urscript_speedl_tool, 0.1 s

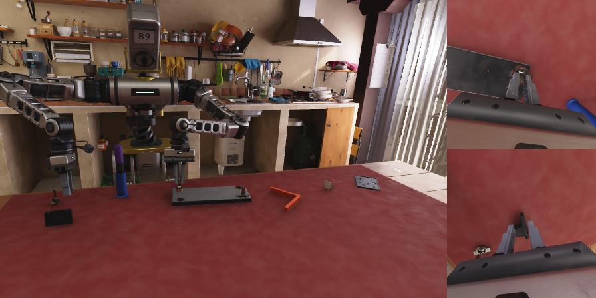R -496 406 824, 11 98 -19, 28 -21 -94, 28. L -154 418 962, 1 98 -18, -98 -2 -17, 12. Base. Camera 1274, 1 29 96, 100 -3 0

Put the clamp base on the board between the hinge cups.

speedl(in_tool([-0.016, -0.002, 0.072, 0.01, -0.03, -0.09]), a=5) # right
rq_move(190) # right
speedl(in_tool([-0.027, -0.004, 0.080, 0.03, 0.19, 0.04]), a=5) # left
rq_move(255) # left
set_base([0.000, 0.000, 0.00])
